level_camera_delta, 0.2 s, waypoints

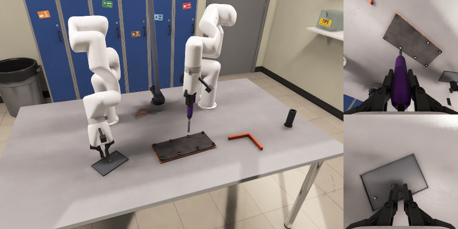R -304 771 860, 22 87 -45, -89 0 -45, 11. L 105 566 1036, 0 100 0, -53 0 -85, 30. Camera 816, 1 54 84, 100 -2 0

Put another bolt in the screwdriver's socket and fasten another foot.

R500501500500500500500 L500500500500500500470
